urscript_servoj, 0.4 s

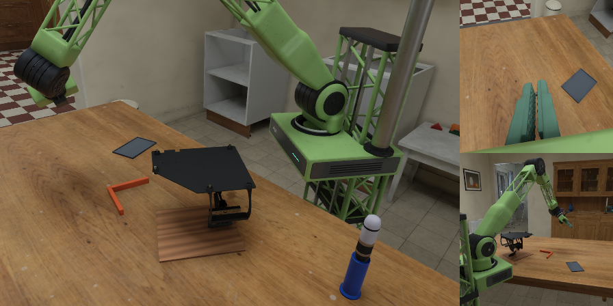R joints -10 43 101 -64 63 -63, 881 -53 258, 9 -80 -59, -90 -32 30, 6. Torso joints 651. Base. Camera 613 1000 643, -21 -85 -48, -98 21 5
servoj([-0.1745, 0.7452, 1.7661, -1.1247, 1.1005, -1.0972])
rq_move(240)
set_torso([0.651])
set_base([0.000, 0.000, 0.0000])

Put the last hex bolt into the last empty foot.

rq_move(255)
set_base([0.036, -0.054, 0.1632])
